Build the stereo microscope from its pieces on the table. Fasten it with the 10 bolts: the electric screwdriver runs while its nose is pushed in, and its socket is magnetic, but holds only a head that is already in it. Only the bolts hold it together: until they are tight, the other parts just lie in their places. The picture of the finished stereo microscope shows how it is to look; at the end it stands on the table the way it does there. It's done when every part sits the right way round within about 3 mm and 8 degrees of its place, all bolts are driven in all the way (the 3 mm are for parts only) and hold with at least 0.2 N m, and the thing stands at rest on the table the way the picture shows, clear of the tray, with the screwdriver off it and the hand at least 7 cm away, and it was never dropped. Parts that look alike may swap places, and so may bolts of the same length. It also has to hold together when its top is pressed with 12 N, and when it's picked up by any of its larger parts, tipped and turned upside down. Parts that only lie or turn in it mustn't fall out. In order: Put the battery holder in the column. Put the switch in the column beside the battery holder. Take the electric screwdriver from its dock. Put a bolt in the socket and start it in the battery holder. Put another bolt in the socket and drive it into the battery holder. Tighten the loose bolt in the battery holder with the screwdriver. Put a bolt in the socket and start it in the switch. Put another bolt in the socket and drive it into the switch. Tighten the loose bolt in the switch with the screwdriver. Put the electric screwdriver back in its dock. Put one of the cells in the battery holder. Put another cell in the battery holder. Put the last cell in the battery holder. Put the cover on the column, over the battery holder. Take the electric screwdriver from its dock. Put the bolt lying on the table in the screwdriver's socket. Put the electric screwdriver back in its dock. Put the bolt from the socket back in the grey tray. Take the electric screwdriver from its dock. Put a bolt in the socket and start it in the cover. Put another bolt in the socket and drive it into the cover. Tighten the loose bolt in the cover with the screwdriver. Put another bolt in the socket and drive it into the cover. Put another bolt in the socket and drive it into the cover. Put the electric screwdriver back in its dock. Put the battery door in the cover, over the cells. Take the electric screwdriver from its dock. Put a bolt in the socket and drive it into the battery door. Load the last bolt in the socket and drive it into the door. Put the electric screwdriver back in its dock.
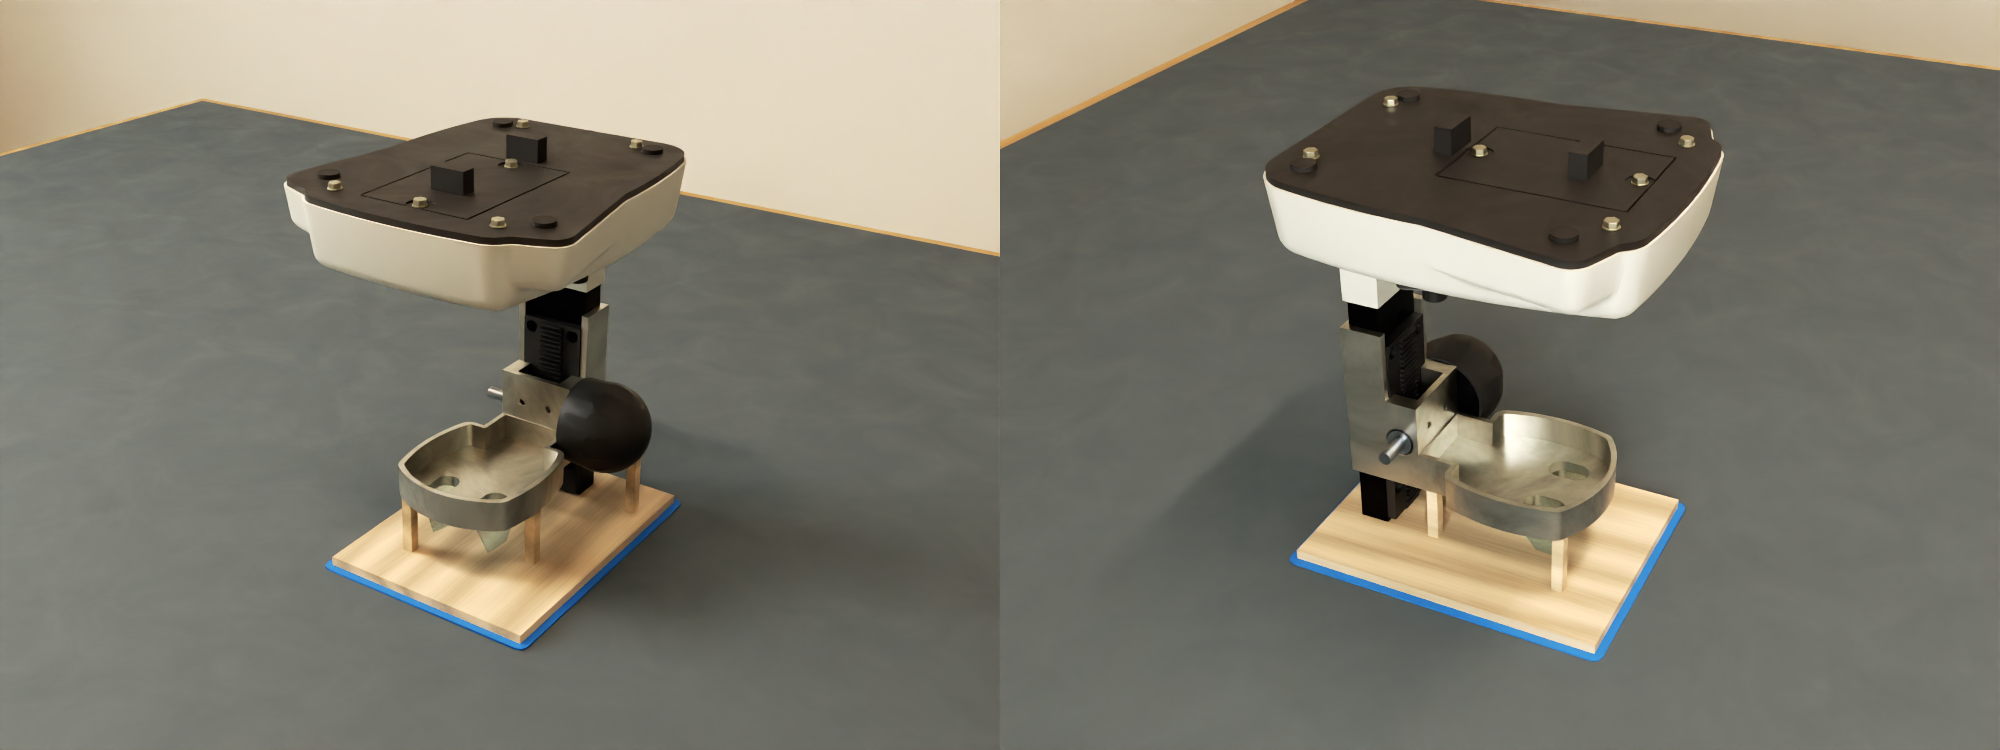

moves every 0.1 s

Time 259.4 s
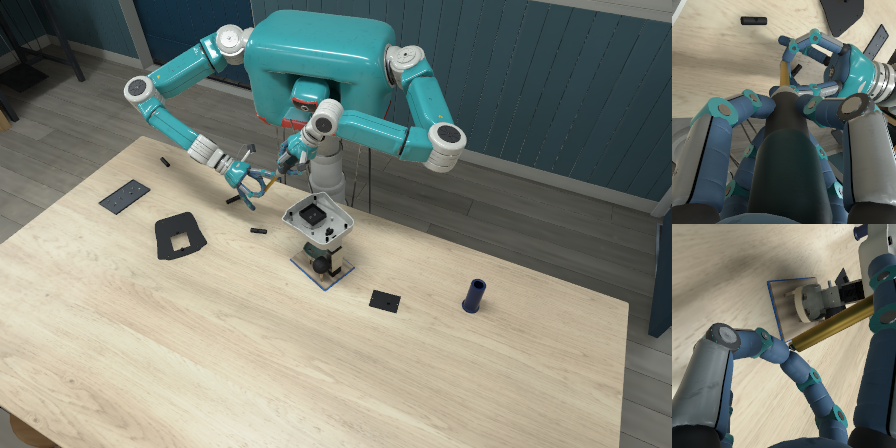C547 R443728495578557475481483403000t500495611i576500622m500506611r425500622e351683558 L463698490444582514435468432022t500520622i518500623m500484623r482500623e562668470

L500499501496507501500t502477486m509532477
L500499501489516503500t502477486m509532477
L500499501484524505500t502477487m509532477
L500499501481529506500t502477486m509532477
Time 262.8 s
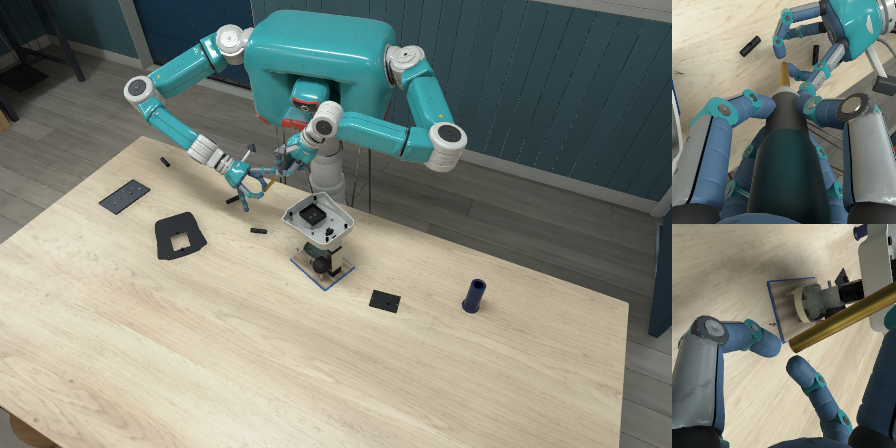C547 R443728495578557475481483403011t500488611i596500609m500512611r404500608e351683558 L463698490444582515417444497022t500520622i517500623m500484623r482500623e563668470

R494494503 L506491500t502477487m509532477
R490491504 L510485499499501500500t502477487m509532477
R489490505 L514479497495507501500t502477487i469500478m509532477
R491491504 L517474495491514503500t502477487m509532477
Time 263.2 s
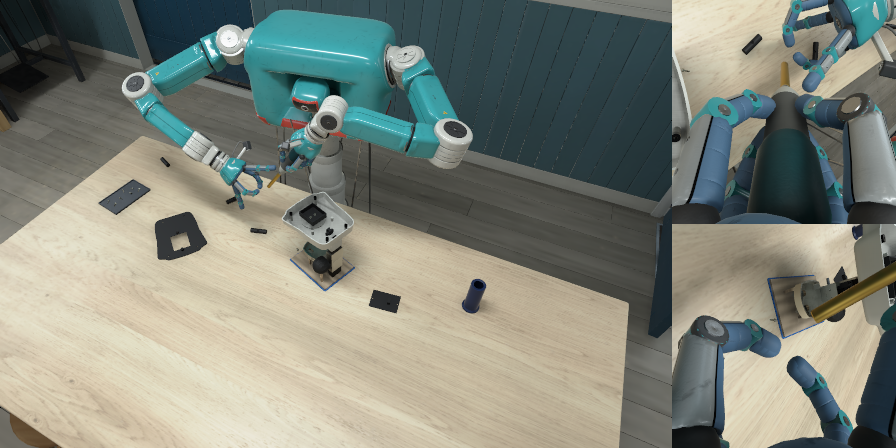C547 R440725496578557475481483403012t500488611i595500610m500513611r404500608e349681561 L466693489444582515417444502022t500520622i517500623m500484623r482500623e566664471

R495495503 L519469493486524505500t502477487m509532477
L519467493481531506500t502477487i468500477m509532477
L516472494482528505500t502477487m509532477
L512480496487520504500t502477487m509532477
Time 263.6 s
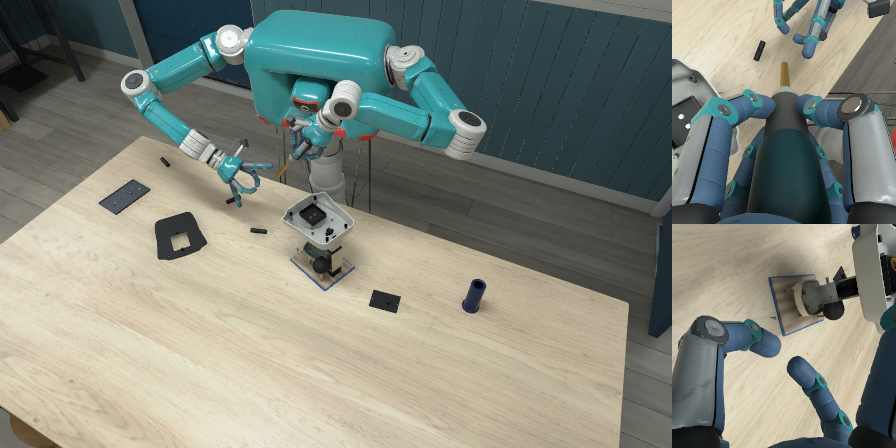C547 R438725497578557475481483403012t500488611i595500610m500513611r404500608e348680562 L473682486445581517429443541022t500520622i517500623m500484623r482500623e573659472

L506488498493511502500t502477486m509532477
L502495500t502477487m509532477
Lt502477487m509532477
Lt502477487m509532477
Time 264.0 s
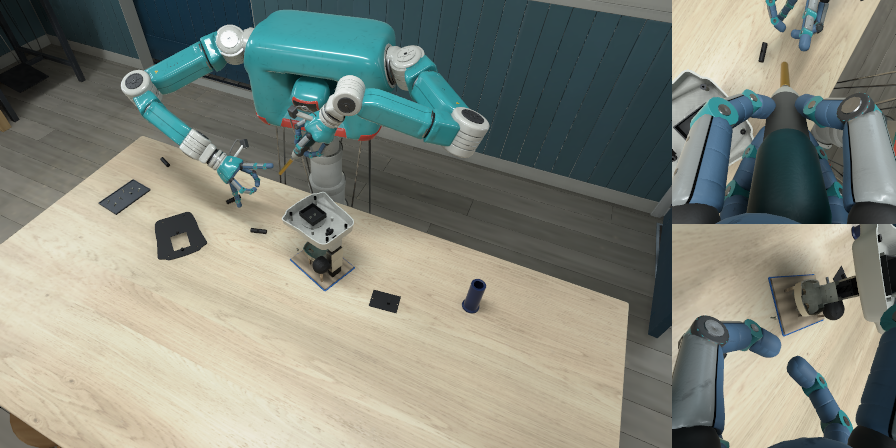C547 R438725497578557475481483403012t500488611i595500610m500513611r404500608e348680562 L476679486445582518437446555022t500520622i517500623m500484623r482500623e574658472

Lt502477487m509532477
Lt502477487m509532477
Lt502477487m509532477
Lt502477487m509532477
Lt502477487m509532477
Lt502477487m509532477
Lt502477487m509532477
Lt502477487m509532477
Lt502477487m509532477
Lt502477487m509532477
Lt502477487m509532477
Lt502477487m509532477
Lt502477487m509532477r528501482
Lt502477487m509532477
Lt502477487m509532477
Lt502477487m509532477
Lt502477487m509532477
Lt502477487m509532477
Lt502477487m509532477
Lt502477487m509532477
Lt502477487m509532477
Lt502477487m509532477
Lt502477487m509532477
Lt502477487m509532477
Lt502477487m509532477
Lt502477487m509532477
Lt502477487m509532477
Lt502477487m509532477
Lt502477487m509532477
Lt502477487m509532477
Lt502477487m509532477
Lt502477487m509532477
Lt502477487m509532477
Lt502477487m509532477
Lt502477487m509532477
Lt502477487m509532477
Lt502477487m509532477
Lt502477487m509532477
Lt502477487m509532477
Lt502477487m509532477
Lt502477487m509532477
Lt502477487m509532477
Lt502477487m509532477
Lt502477487m509532477
Lt502477487m509532477
Lt502477487m509532477
Lt502477487m509532477
Lt502477487m509532477
Lt502477487m509532477
Lt502477487m509532477
Lt502477487m509532477
Lt502477487m509532477
Lt502477487m509532477
Lt502477487m509532477
Lt502477487m509532477
Lt502477487m509532477
Lt502477487m509532477
Lt502477487m509532477
Lt502477487m509532477
Lt502477487m509532477
Lt502477487m509532477
Lt502477487m509532477
Lt502477487m509532477
Lt502477487m509532477
Lt502477487m509532477
Lt502477487m509532477
Lt502477487m509532477
Lt502477487m509532477
Lt502477487m509532477
Lt502477487m509532477
Lt502477487m509532477
Lt502477487m509532477
Lt502477487m509532477
Lt502477487m509532477
Lt502477487m509532477
Lt502477487m509532477
Lt502477487m509532477
Lt502477487m509532477
Lt502477487m509532477
Lt502477487m509532477
R497499501502501500500 Lt502477487m509532477
R489501503507504500500 Lt502477487m509532477
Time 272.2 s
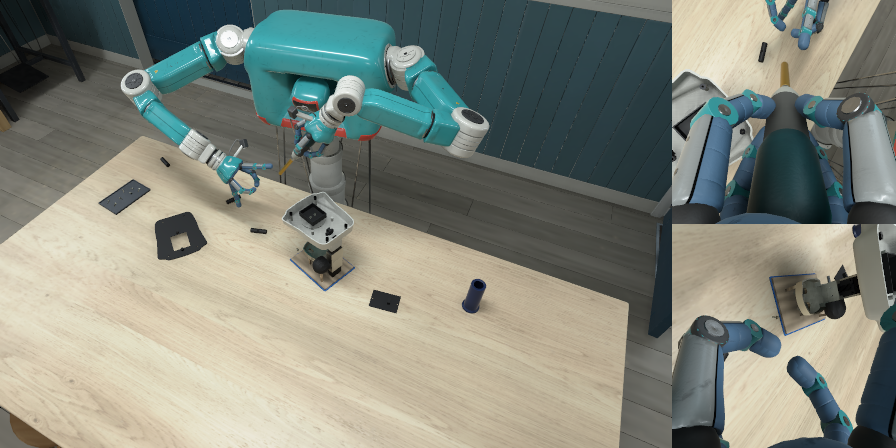C547 R437725497578558475480486403012t500488611i595500610m500513611r404500608e348680562 L476679486445582518437446555022t500520622i517500623m500484623r482500623e574658472

R478503506514510500500 Lt502477487m509532477
R465505509522517501500 Lt502477487m509532477
R456507512527521501500 Lt502477487m509532477
R452509513529525501500 Lt502477487m509532477
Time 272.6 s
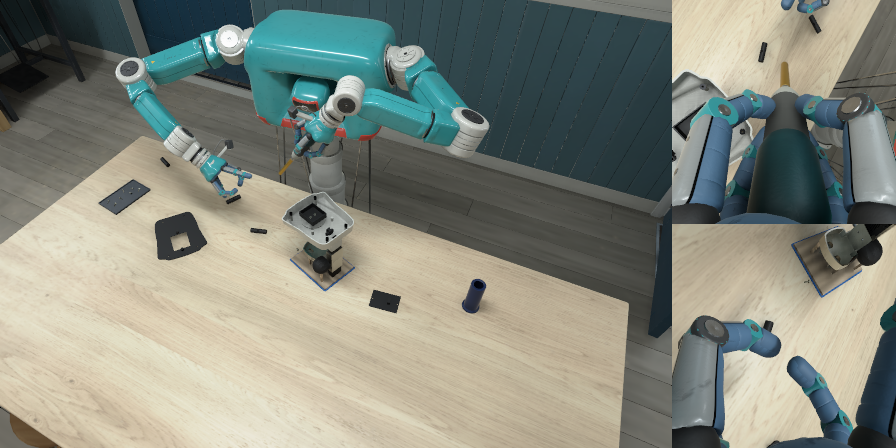C547 R424728500572566476459512410012t500488611i595500610m500513611r404500608e344674569 L476679486445582518437446555022t500520622i517500623m500484623r482500623e574658472

R452512515530527502500e492476518 Lt502477487m509532477
R452512514529528502500 Lt502477487m509532477
R451511513528529502500 Lt502477487m509532477
R450511515527529503500 Lt502477487m509532477
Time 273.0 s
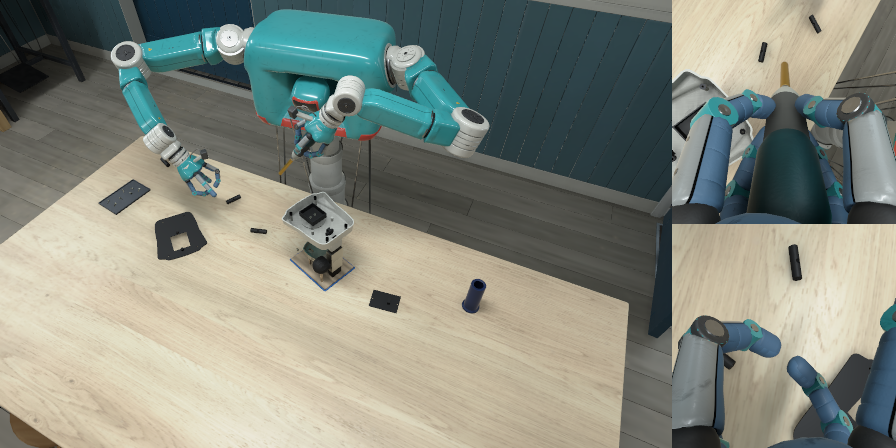C547 R399734506559579481424546454012t500488611i595500610m500513611r404500608e341665577 L476679486445582518437446555022t500520622i517500623m500484623r482500623e574658472

R450511515525531504500 Lt502477487m509532477
R453512515524532504500 Lt502477487m509532477
R453513515523533504500 Lt502477487m509532477
R453513514521533504500 Lt502477487m509532477
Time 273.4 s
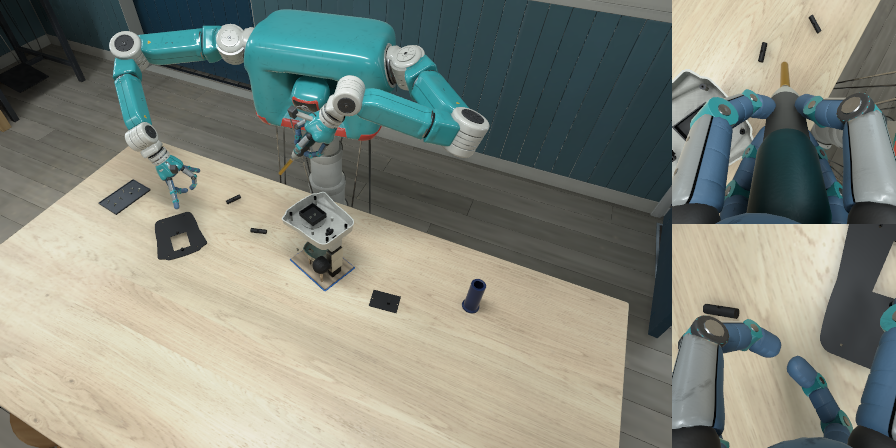C547 R378741512546588485413547512012t500488611i595500610m500513611r404500608e340659582 L476679486445582518437446555022t500520622i517500623m500484623r482500623e574658472

R451513513520534505500 Lt502477487m509532477
R450513514519535506500e500492503 Lt502477487m509532477
R449511514517536506500 Lt502477487m509532477
R449510515516537507500 Lt502477487m509532477
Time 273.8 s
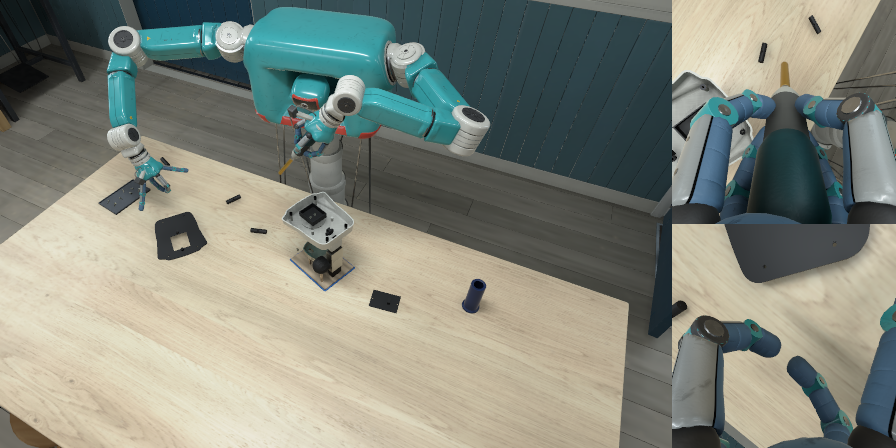C547 R358746517533594489427533560012t500488611i595500610m500513611r404500608e340656584 L476678486445582518437446555022t500520622i517500623m500484623r482500623e574657472

R449511515515537507500 Lt502477487m509532477
R449509513513537507500 Lt502477487m509532477
R451509514511538508500 Lt502477487m509532477
R452511515510538509500 L501497501t502477487m509532477
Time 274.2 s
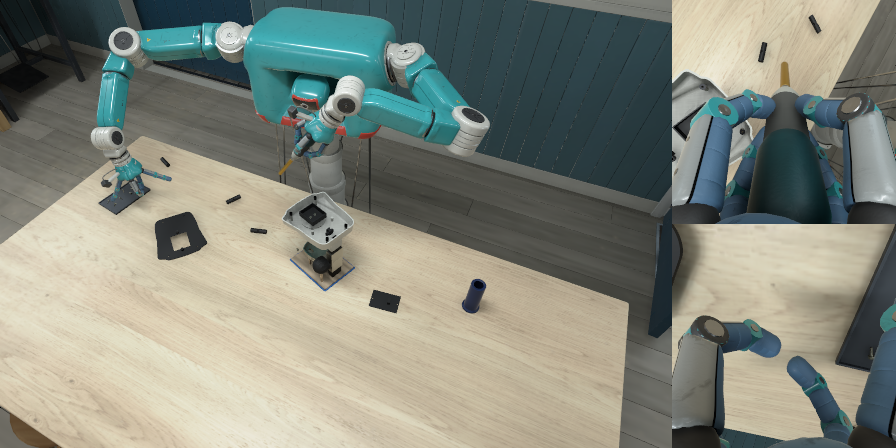C547 R333752524516599495477509597012t500488611i595500610m500513611r404500608e340657584 L476679486445582518437446555022t500520622i517500623m500484623r482500623e574658472

R452513515508537509500 Lt502477487m509532477
R453513513507536509500 Lt502477487m509532477
R460511511505532508500 Lt502477487m509532477
R472508508503523506500 Lt502477487m509532477
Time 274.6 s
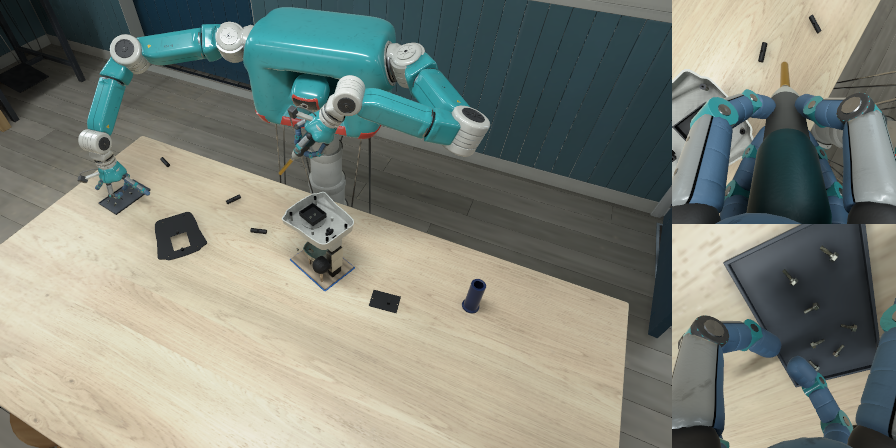C547 R314758529503600499526500597012t500488611i595500610m500513611r404500608e340661582 L476679486445582518437446555022t500520622i517500623m500484623r482500623e574657472

R483504505502513504500 Lt502477487m509532477
R493501502501505502500 Lt502477487m509532477
R499499501500501501500 Lt502477487m509532477
Lt502477487m509532477
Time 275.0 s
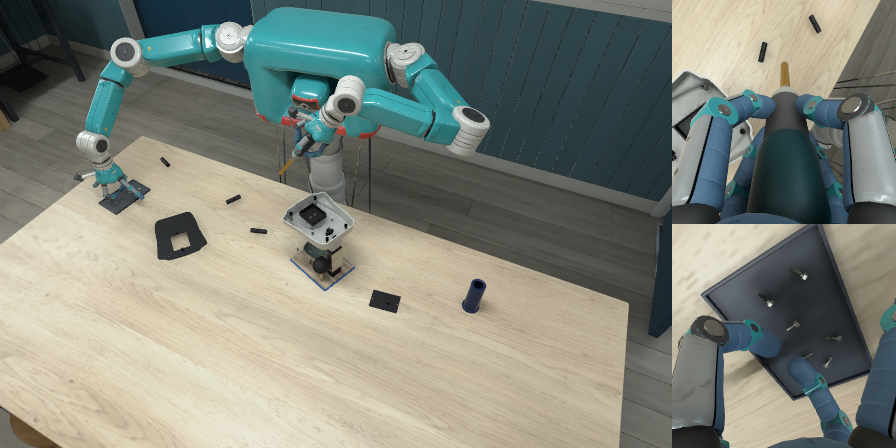C547 R311759530500600501533499594012t500488611i595500610m500513611r404500608e340663580 L476679486445582518437446555022t500520622i517500623m500484623r482500623e574657472

Lt502477487m509532477
Lt502477487m509532477
Lt502477487m509532477
Lt502477487m509532477
Lt502477487m509532477
Lt502477487m509532477
Lt502477487m509532477
Lt502477487m509532477
Lt502477487m509532477
Lt502477487m509532477
Lt502477487m509532477
Lt502477487m509532477
Lt502477487m509532477
Lt502477487m509532477
Lt502477487m509532477
Lt502477487m509532477
Lt502477487m509532477
Lt502477487m509532477
Lt502477487m509532477
Lt502477487m509532477
Lt502477487m509532477
Lt502477487m509532477
R500500501 Lt502477487m509532477
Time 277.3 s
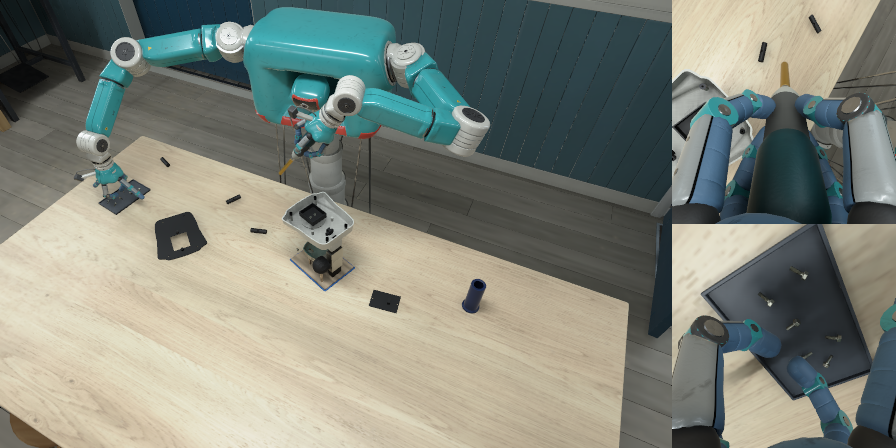C547 R311759530500600501533499594012t500488611i595500610m500513611r404500608e340662580 L476679486445582518437446555022t500520622i517500623m500484623r482500623e574657472

R499505501 Lt502477487m509532477
R499510502 Lt502477487m509532477
R499513503 Lt502477487m509532477
R499513503 Lt502477487m509532477
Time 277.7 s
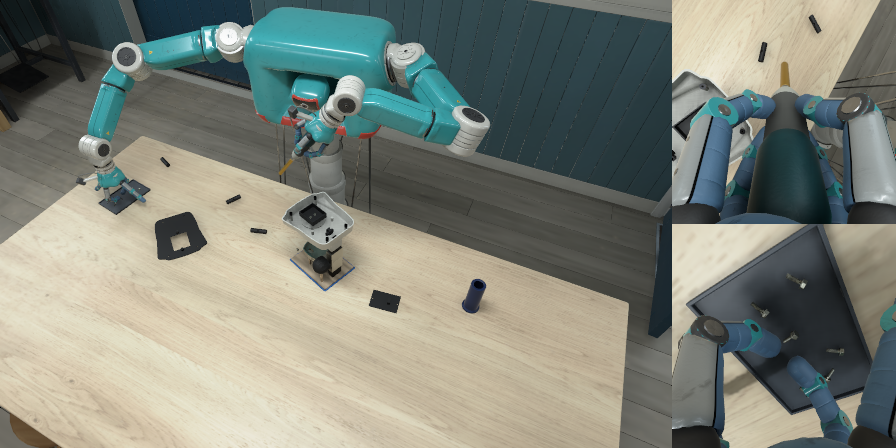C547 R310764531500600501533499594012t500488611i595500610m500513611r404500608e341666579 L476679486445582518437446555022t500520622i517500623m500484623r482500623e574657472

R499509503 Lt502477487m509532477
R500506502 Lt502477487m509532477
R500504501 Lt502477487m509532477
R501503501 Lt502477487m509532477
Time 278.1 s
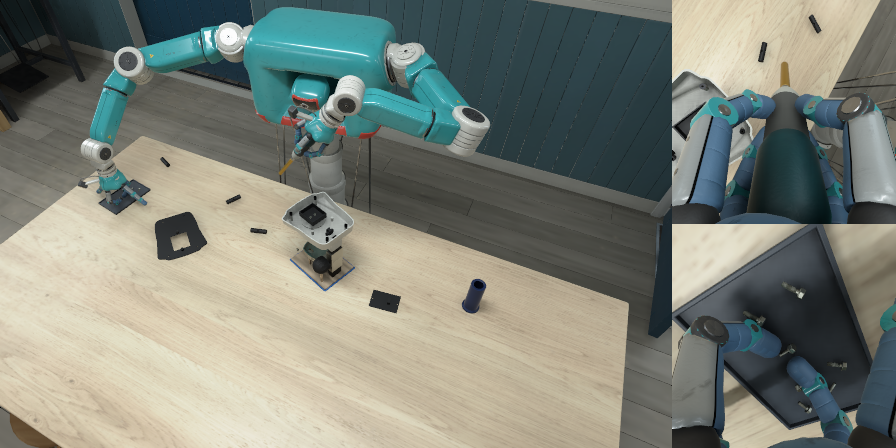C547 R310768531500600501533499594012t500488611i595500610m500513611r404500608e341668578 L476679486445582518437446555022t500520622i517500623m500484623r482500623e574657472

Lt502477487m509532477
R501500501 Lt502477487m509532477
Rt500499501 Lt502477487m509532477
Rm500500501 Lt502477487m509532477
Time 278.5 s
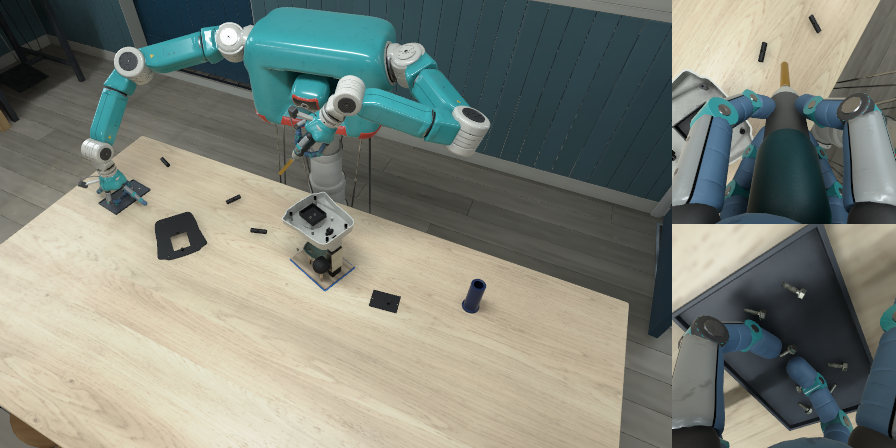C547 R310768531500600500533500594011t500488610i595500610m500512610r404500608e341669578 L476679486445582518437446555022t500520622i517500623m500484623r482500623e574657472

Rt500503501m500497501 Lt502477487m509532477
Rt500504501m500496501 Lt502477487m509532477
Rm500496501 Lt502477487m509532477
Rt500504500m500495500 Lt502477487m509532477
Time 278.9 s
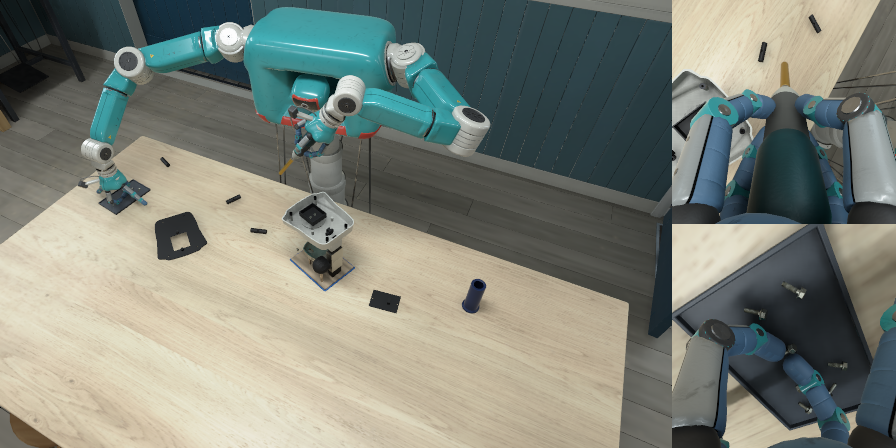C547 R310768531500600500533500594003t500492611i595500610m500508611r404500608e341669578 L476679486445582518437446555022t500520622i517500623m500484623r482500623e574657472

Rt500504500m500495500 Lt502477487m509532477
Rt500504500 Lt502477487m509532477
Rt500499500i501500499m500499500 Lt502477487m509532477
Rt500501498i499500501m500497497r502500502 Lt502477487m509532477
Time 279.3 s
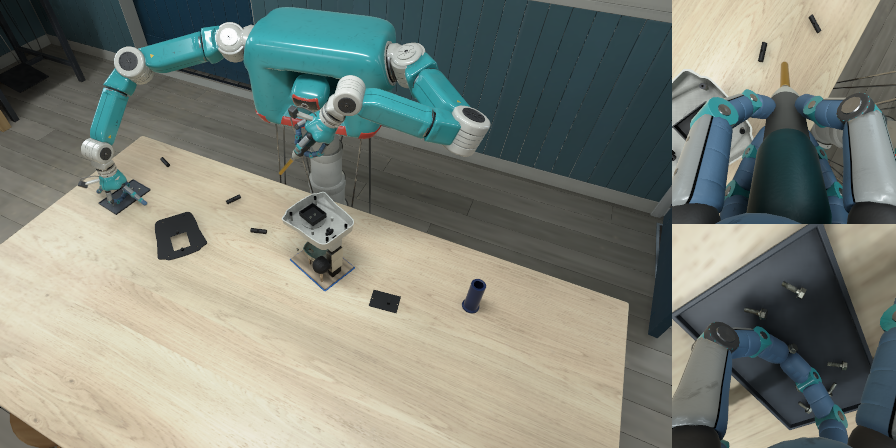C547 R310768531500600500533500594000t500494611i595500610m500506611r404500608e341669578 L476679486445582518437446555022t500520622i517500623m500484623r482500623e574657472

Ri497500502r504500504 Lt502477487m509532477
Rt500503499i496500503m500496498r506500505 Lt502477487m509532477
Ri496500503 Lt502477487m509532477
Ri495500504r504500503 Lt502477487m509532477
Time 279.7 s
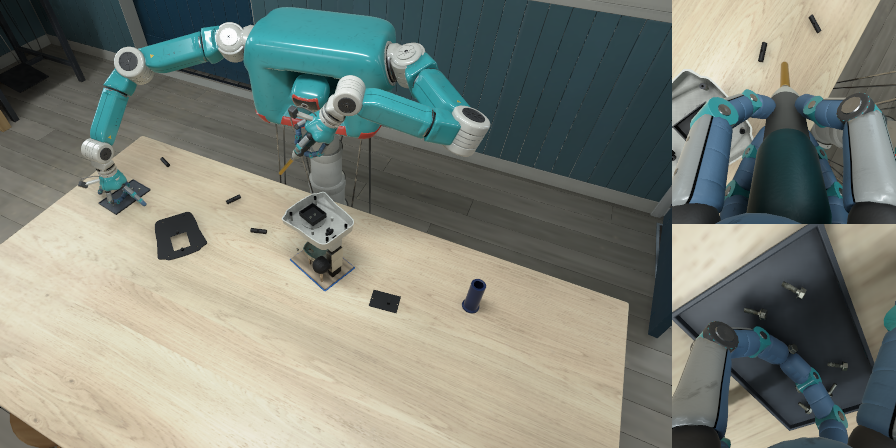C547 R310768531500600500533500594000t500494610i591500613m500506610r409500613e341669578 L476679486445582518437446555022t500520622i517500623m500484623r482500623e574657472

Ri495500504r504500503 Lt502477487m509532477
Rt500503498m500495497 Lt502477487m509532477
Ri499500500 Lt502477487m509532477
Ri501500499r501500501 Lt502477487m509532477
R501497501 Lt502477487m509532477
